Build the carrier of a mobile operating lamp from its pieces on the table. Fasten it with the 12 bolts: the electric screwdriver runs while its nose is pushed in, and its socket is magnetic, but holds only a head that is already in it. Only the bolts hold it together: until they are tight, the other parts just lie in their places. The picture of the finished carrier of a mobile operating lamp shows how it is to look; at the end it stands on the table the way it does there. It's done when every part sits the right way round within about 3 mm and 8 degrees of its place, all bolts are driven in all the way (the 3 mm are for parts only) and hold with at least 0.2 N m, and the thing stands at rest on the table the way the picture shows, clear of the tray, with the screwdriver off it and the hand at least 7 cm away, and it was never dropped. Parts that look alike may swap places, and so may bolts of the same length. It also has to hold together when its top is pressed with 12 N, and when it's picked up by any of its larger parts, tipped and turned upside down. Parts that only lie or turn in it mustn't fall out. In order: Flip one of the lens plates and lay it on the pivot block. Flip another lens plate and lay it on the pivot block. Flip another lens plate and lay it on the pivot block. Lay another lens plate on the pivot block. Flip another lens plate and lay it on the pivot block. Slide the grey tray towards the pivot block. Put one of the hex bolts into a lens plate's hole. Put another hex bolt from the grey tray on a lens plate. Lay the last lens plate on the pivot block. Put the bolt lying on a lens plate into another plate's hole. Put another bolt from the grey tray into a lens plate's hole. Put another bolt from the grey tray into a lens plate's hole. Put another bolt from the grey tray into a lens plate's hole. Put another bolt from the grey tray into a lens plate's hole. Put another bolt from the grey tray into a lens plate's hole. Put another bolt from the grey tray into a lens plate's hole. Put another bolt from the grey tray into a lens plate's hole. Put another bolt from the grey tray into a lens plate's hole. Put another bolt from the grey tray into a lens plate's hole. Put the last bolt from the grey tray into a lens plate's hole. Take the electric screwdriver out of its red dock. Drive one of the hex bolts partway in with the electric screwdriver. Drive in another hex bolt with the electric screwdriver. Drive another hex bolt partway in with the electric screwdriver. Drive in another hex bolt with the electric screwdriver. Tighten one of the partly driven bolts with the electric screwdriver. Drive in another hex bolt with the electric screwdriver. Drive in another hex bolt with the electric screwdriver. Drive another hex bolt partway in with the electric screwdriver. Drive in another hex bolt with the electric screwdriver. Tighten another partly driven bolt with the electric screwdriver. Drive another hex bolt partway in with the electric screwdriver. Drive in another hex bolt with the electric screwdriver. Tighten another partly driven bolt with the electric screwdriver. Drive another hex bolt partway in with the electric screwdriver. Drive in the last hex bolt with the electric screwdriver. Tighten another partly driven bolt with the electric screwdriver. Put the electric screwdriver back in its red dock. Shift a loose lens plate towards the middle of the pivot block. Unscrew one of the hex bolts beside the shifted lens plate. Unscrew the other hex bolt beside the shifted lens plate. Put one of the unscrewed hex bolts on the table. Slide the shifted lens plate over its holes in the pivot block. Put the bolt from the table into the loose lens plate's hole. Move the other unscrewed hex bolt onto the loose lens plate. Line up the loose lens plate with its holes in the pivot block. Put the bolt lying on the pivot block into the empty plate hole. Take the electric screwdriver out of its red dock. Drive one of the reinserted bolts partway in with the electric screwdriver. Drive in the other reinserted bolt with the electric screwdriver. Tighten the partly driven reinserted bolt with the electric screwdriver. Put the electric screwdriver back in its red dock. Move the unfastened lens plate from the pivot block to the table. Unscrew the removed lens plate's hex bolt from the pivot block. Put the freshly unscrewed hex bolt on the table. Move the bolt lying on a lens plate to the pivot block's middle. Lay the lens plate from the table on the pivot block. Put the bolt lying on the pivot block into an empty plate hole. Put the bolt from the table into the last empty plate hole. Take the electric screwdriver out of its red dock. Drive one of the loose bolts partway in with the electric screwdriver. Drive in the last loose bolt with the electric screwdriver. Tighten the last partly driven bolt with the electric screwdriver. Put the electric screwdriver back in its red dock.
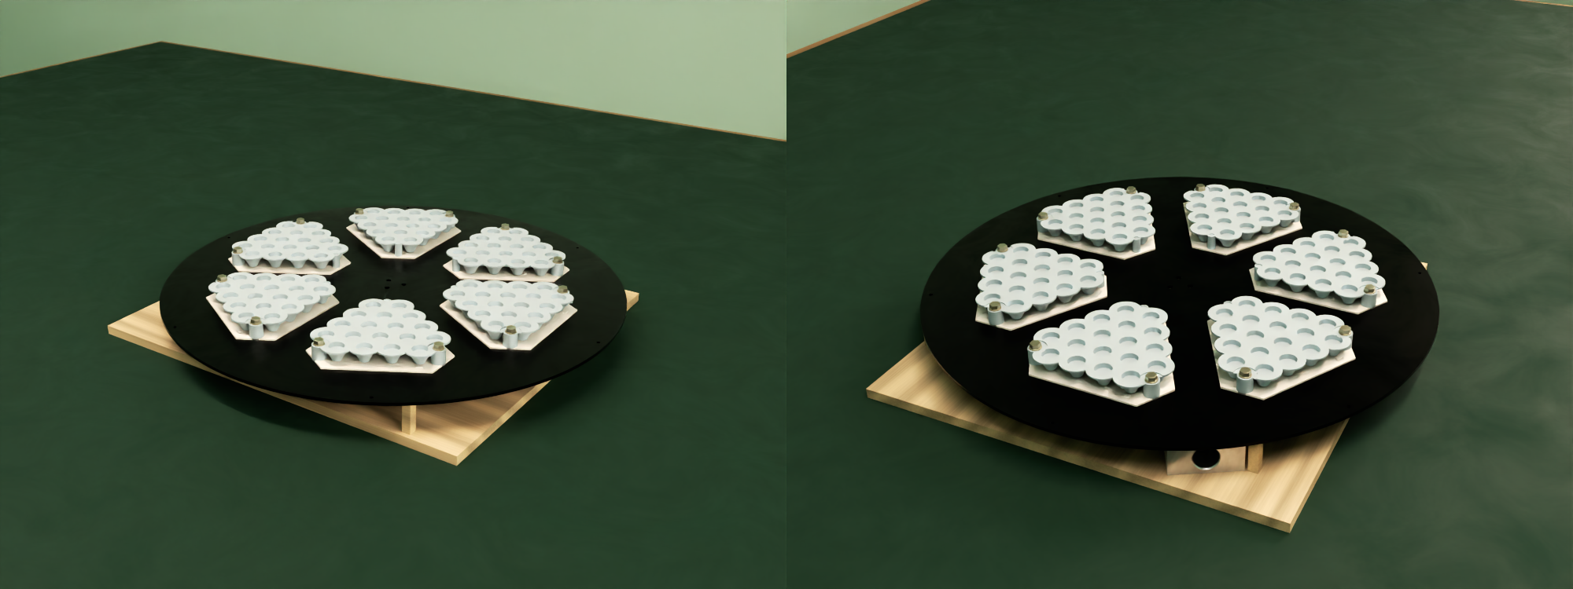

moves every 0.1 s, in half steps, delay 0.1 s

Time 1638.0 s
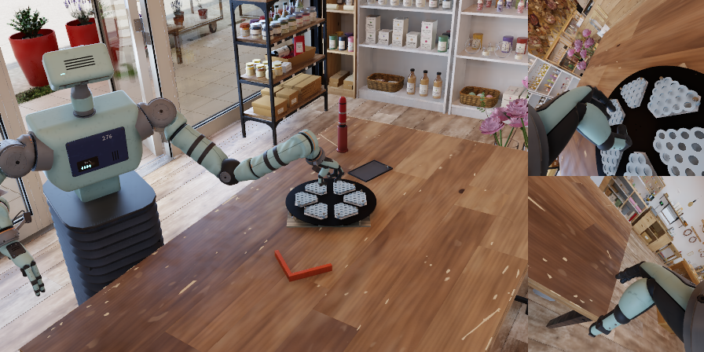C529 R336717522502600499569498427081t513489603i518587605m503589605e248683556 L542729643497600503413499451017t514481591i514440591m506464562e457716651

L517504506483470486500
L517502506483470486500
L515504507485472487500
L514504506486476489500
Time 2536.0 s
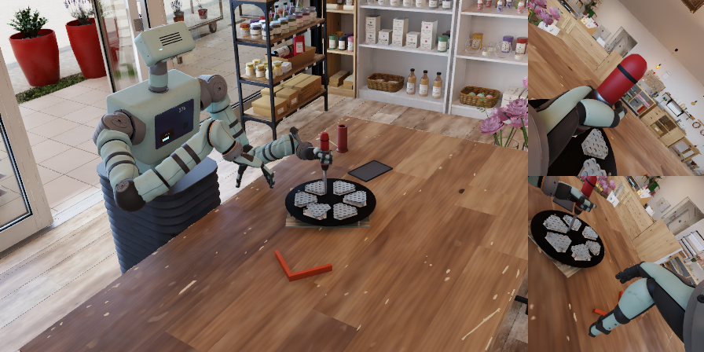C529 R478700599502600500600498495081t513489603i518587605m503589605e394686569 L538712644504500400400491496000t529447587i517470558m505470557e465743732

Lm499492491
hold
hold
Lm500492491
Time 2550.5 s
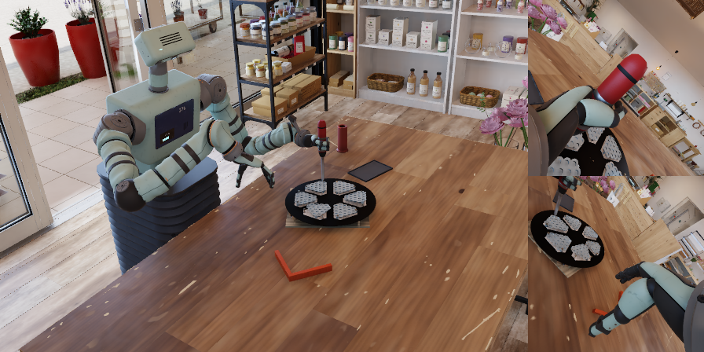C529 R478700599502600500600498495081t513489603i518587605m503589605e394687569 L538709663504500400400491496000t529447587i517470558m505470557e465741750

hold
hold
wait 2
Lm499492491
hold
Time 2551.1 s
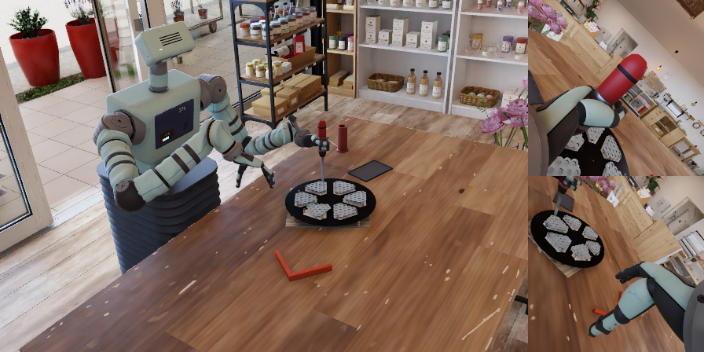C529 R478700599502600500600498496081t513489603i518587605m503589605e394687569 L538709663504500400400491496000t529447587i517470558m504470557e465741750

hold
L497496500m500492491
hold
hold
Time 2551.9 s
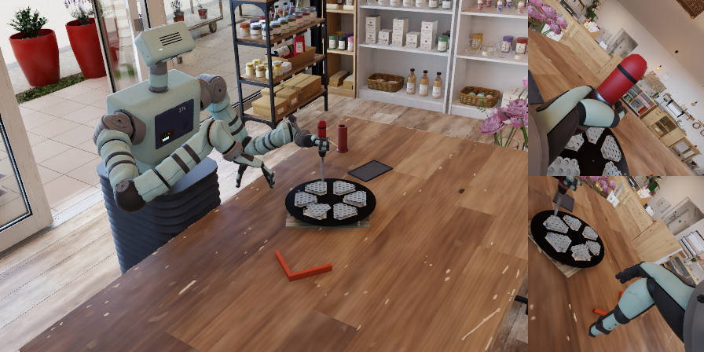C529 R478700599502600500600498496081t513489603i518587605m503589605e394687569 L538709663504500400400491496000t529447587i517470558m505470557e465741750

L499496499
hold
L499498499
L499498499
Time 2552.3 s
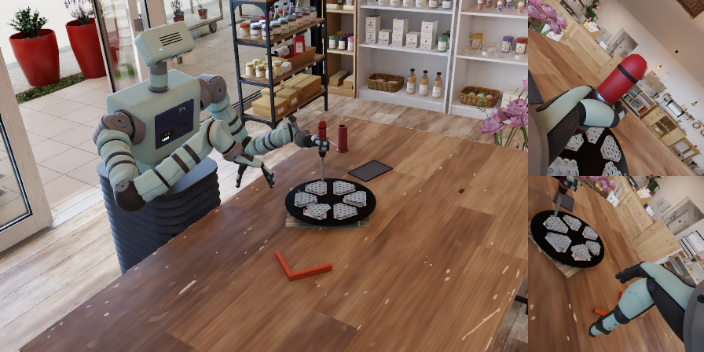C529 R478700599502600500600498495081t513489603i518587605m503589605e394687569 L538709662504500400400491496000t529447587i517470558m505470557e465741749

L499502499
L500504500497500500500
L500506503
L500506503
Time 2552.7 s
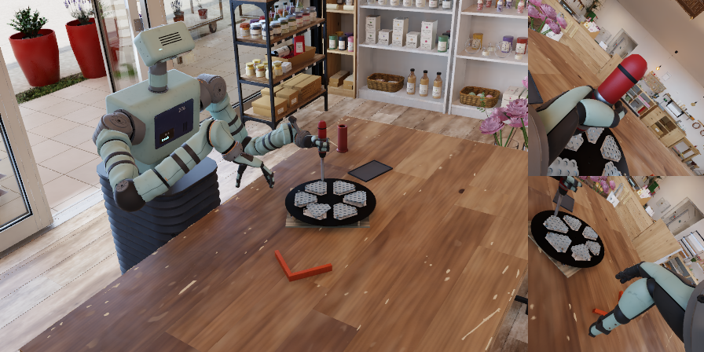C529 R478700599502600500600498495081t513489603i518587605m503589605e394687569 L538709662504500400400492496000t529447587i517470558m505470557e465741749

L499506501
hold
hold
L499502501
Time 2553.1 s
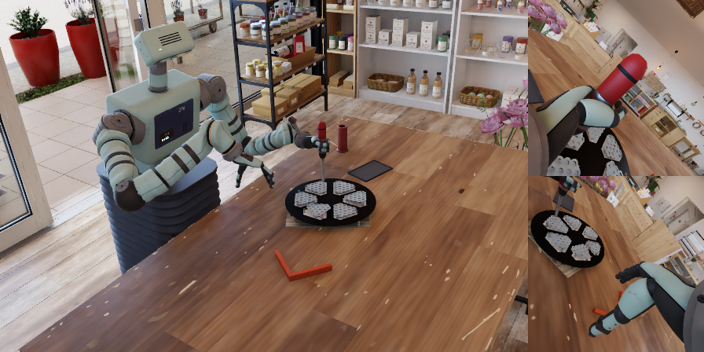C529 R478700599502600500600498495081t513489603i518587605m503589605e394687569 L538710662504500400400492496000t529447587i517470558m505470557e465741749

hold
hold
L499504501
L501504501
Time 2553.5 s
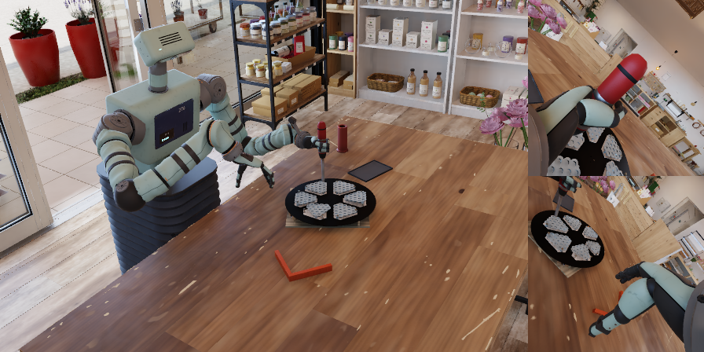C529 R478700599502600500600498496081t513489603i518587605m503589605e394687569 L538710662504500400400492496000t529447587i517470558m505470557e464741750

L501504501i501492488
hold
L499504501m499492491
hold
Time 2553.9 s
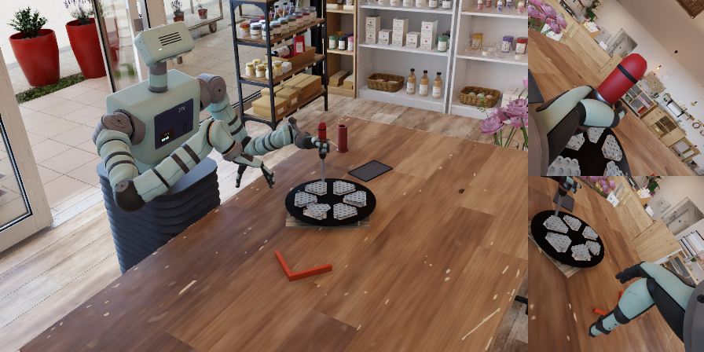C529 R478700599502600500600498495081t513489603i518587605m503589605e394687569 L538710662504500400400492496000t529447587i517470558m505470557e464741750

hold
hold
hold
L500504503m500492491
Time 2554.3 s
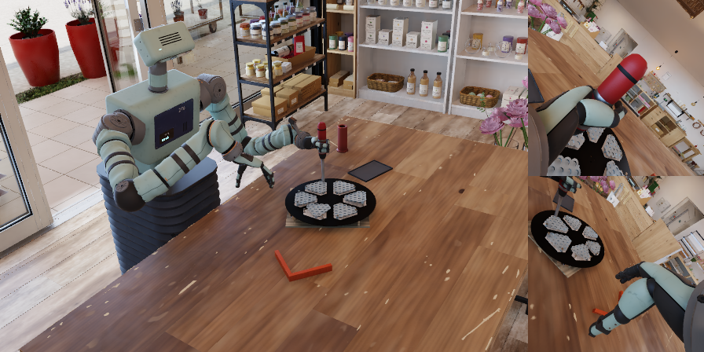C529 R478700599502600500600498495081t513489603i518587605m503589605e394687569 L538710662504500400400492496000t529447587i516470558m504470557e464741750

hold
Lm501492491
L500504500
hold
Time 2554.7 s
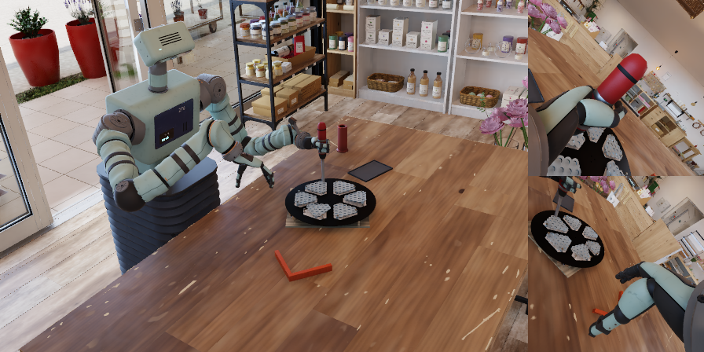C529 R478700599502600500600498495081t513489603i518587605m503589605e394687569 L538711662504500400400492496000t529447587i517470558m505470557e464741750

L499504501
Li502492489
hold
hold
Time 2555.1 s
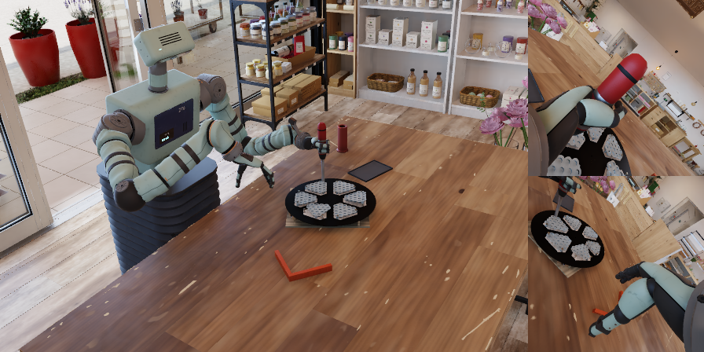C529 R478700599502600500600498496081t513489603i518587605m503589605e394687569 L538711662504500400400492496000t529447587i517470558m505470557e464741750

Li501492489
hold
hold
hold
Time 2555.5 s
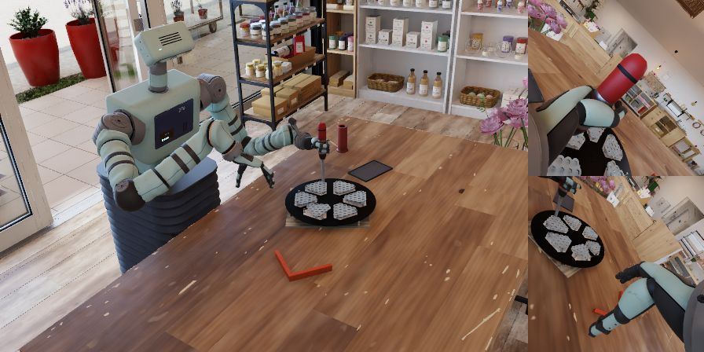C529 R478700599502600500600498496081t513489603i518587605m503589605e394687569 L538711662504500400400492496000t529447587i517470558m505470557e464741750

hold
L499500501
L499498501
L500496503499500501500
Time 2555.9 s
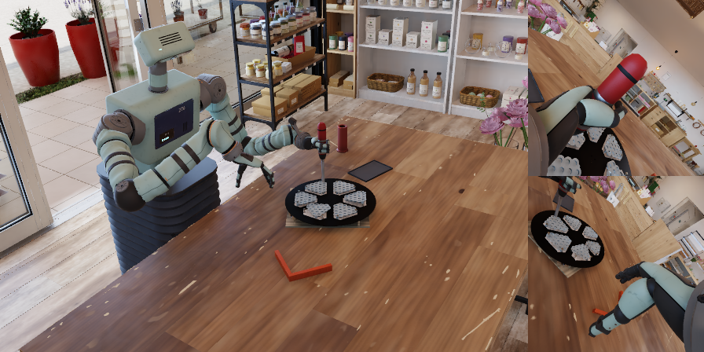C529 R478700599502600500600498495081t513489603i518587605m503589605e394687569 L538711662504500400400492496000t529447587i517470558m505470557e464741750

L500492503
L500488503m499492492
L499484501500500500500
L496482501
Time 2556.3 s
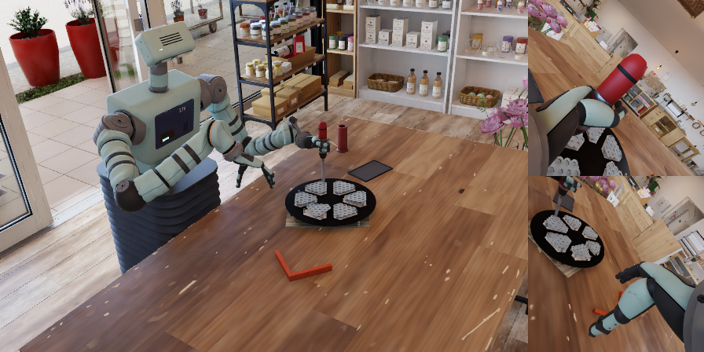C529 R479700599502600500600498496081t513489603i518587605m503589605e394686569 L539709662503500400400491497000t529447587i517470558m504470557e465741749

L494486500
L496488499
L499490499m501492491
hold
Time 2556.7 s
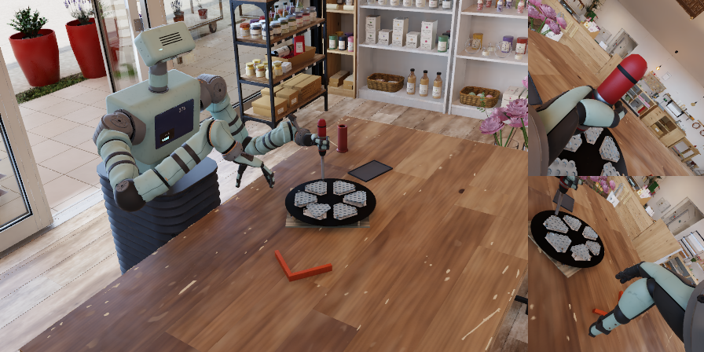C529 R478700599502600500600498495081t513489603i518587605m503589605e394686569 L538707662503500400400491497000t529447587i517470558m504470557e466741749

hold
hold
hold
hold
hold
hold
hold
hold
hold
hold
hold
hold
hold
hold
Li501492490
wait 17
Li502492489
hold
hold
Lm500492491
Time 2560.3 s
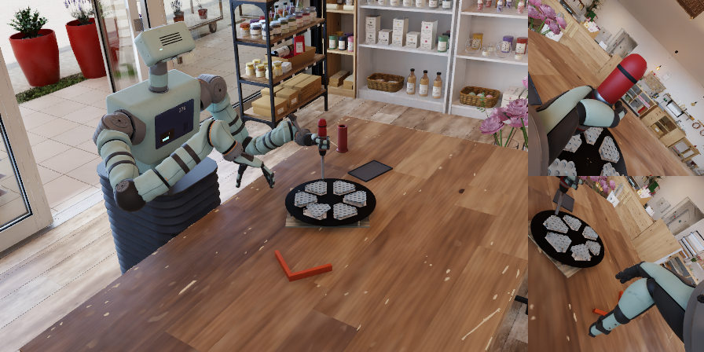C529 R478700599502600500600498495081t513489603i518587605m503589605e394687569 L538707662503500400400491497000t529447587i516470558m505470557e466741749

hold
Li501492489
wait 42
Li501492489
hold
hold
hold
hold
hold
hold
hold
hold
hold
hold
hold
hold
hold
hold
hold
hold
L499498501
L499502501
L497506503
L497506503
L497504500
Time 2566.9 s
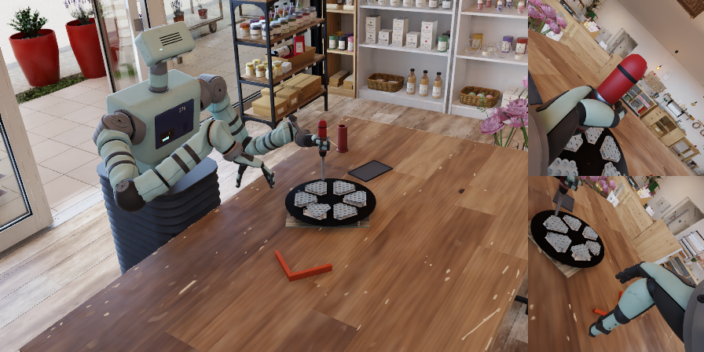C529 R478700599502600500600498496081t513489603i518587605m503589605e394687569 L539709662503500400400491497000t529447587i516470558m505470557e465741749

L497504500
L499504501500500500500
L497504503
L497506503500500500500
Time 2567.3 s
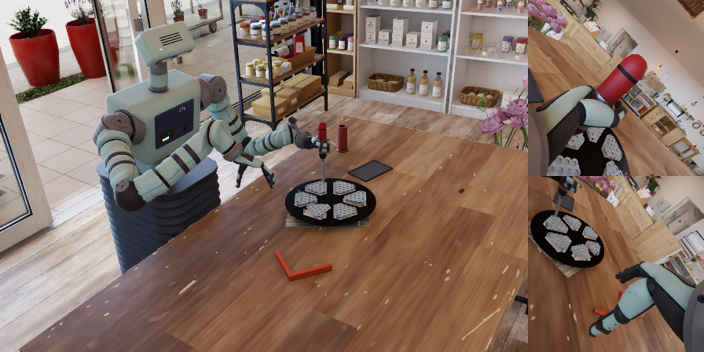C529 R478700599502600500600498495081t513489603i518587605m503589605e394686569 L538710662503500400400491497000t529447587i516470558m505470557e464741750

L499508501
hold
L501504501
L501504501
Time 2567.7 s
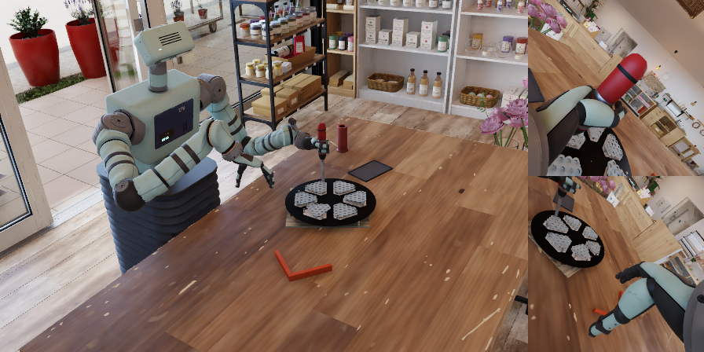C529 R478700599502600500600498495081t513489603i518587605m503589605e394687569 L538711662503500400400492497000t529447587i517470558m505470557e464741750

hold
hold
L500504503
hold
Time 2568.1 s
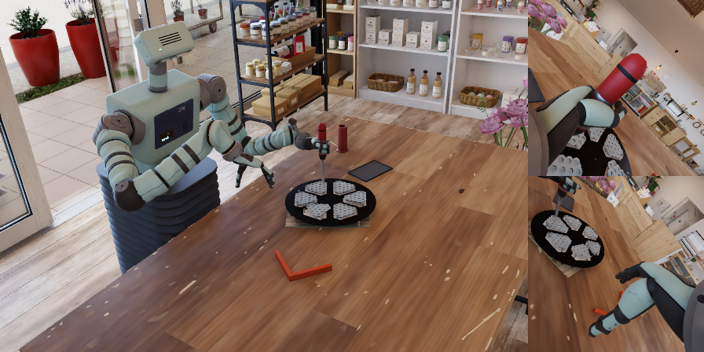C529 R478700599502600500600498495081t513489603i518587605m503589605e394687569 L538711662503500400400492497000t529447587i517470558m505470557e464741750

hold
L500504500
hold
hold
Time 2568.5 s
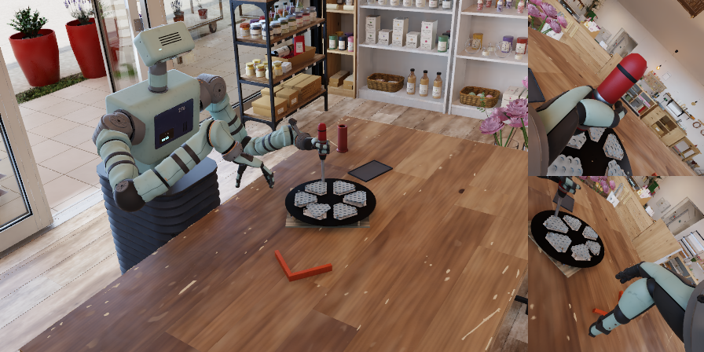C529 R478700599502600500600498495081t513489603i518587605m503589605e394687569 L538712662503500400400492497000t529447587i517470558m505470557e464741750

hold
hold
hold
hold
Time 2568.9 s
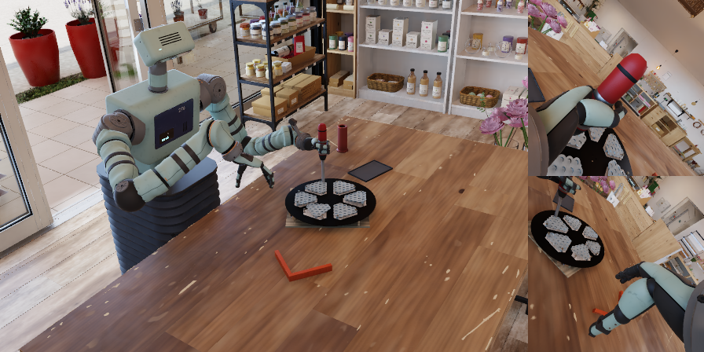C529 R478700599502600500600498495081t513489603i518587605m503589605e394687569 L539712662504501400400492496000t529447587i517469559m505470558e464742749

L500500503
L500496503
L499494501
L499492501
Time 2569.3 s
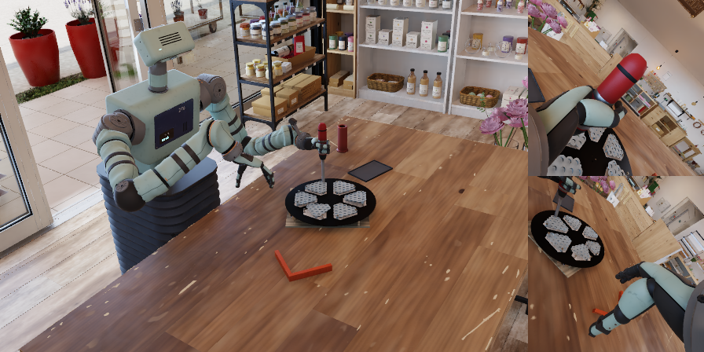C529 R478700599502600500600498495081t513489603i518587605m503589605e394687569 L539711662503500400400491497000t529447587i517469558m505470557e464741750

L499490501500500500500i502492488
L499488501
L496482501
L496482501
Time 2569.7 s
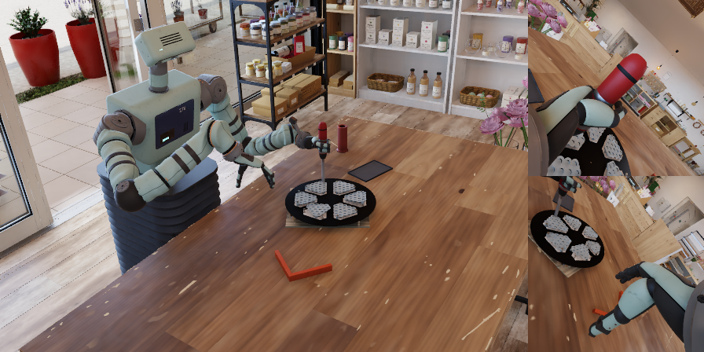C529 R479700599502600500600498496081t513489603i518587605m503589605e394686569 L539710662503500400400491497000t529447587i517470558m505470557e465741749

L497486500
L499488501
L499490501i501492488
hold
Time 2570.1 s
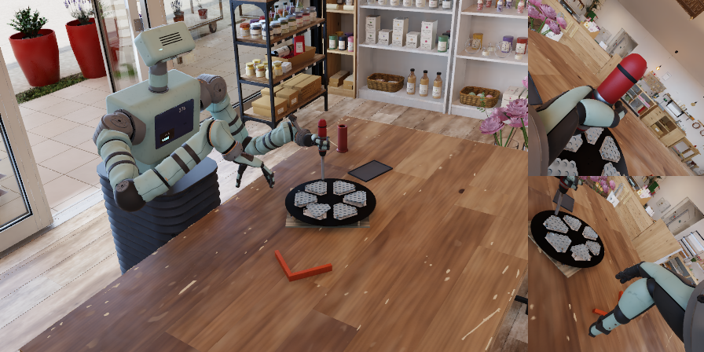C529 R478700599502600500600498495081t513489603i518587605m503589605e394686569 L539707662503500400400491497000t529447587i517470558m505470557e466741749

L497494500
hold
hold
hold
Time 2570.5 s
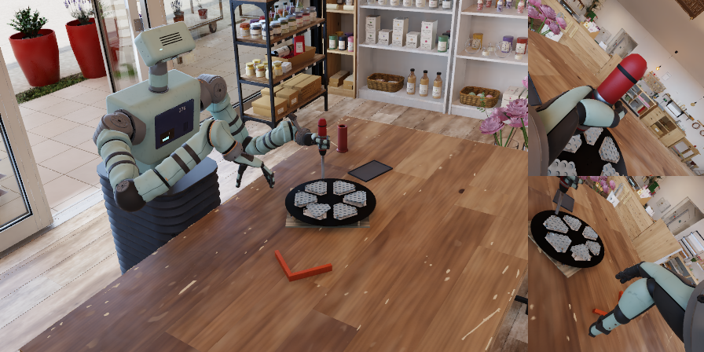C529 R478700599502600500600498496081t513489603i518587605m503589605e394686569 L539707662503500400400491497000t529447587i517470558m505470557e466741749

hold
hold
hold
hold
hold
hold
Li501492489
hold
hold
L499496501
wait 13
L494492500
L489488497500502500500
L472486491500508500500
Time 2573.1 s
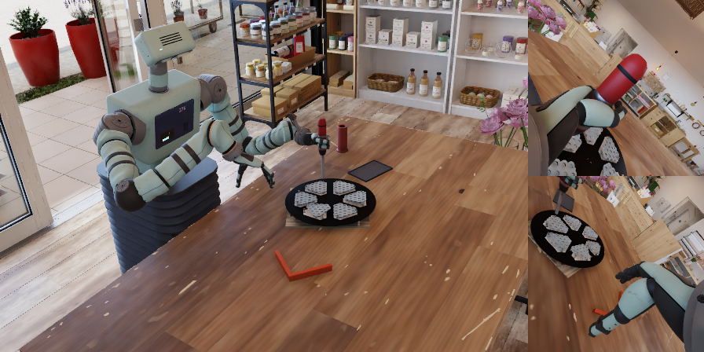C529 R478700599502600500600498495081t513489603i518587605m503589605e394687569 L538706662503500400400491497000t529447587i516470558m505470557e466741748

L452488483501514499500
L439490478501518499500
L435494477501518501500
L446502482501514501500
